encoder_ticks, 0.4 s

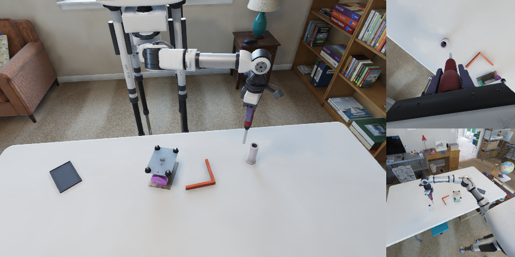R joints -5 110 -95 70 -69 92 15, 700 403 287, 0 1 -100, 86 -51 -1, 37. Torso joints 638. Base. Camera 1349 125 851, -72 6 -69, 9 100 -1
1995,3305,971,2849,1265,3094,2224,37,638,0,0,2048

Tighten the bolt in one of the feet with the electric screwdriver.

2176,3300,1047,3030,1256,3102,2240,27,638,0,0,2048
